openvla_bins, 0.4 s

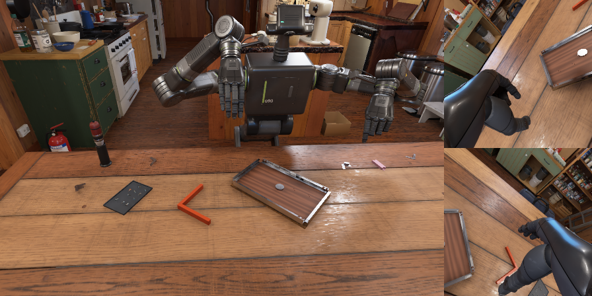R 43 -128 789, 0 84 54, 5 54 -84, 96, tips 15 -12 123, 21 106 124, 4 106 125, -13 107 122, -28 104 102. L 479 -40 864, 0 84 54, 47 -48 74, 23, tips 15 -20 125, 15 -71 126, 6 -43 74, -10 -40 66, -21 -39 60. Base. Camera 658, 0 -84 -54

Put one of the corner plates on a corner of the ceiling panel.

128 128 128 128 128 128 255 128 128 128 128 128 128 128 128 128 128 128 128 128 128 128 139 141 159 129 175 159 0 129 111 123 131 147 122 128 128 125 128 128 126 128 128 126 128 128 128
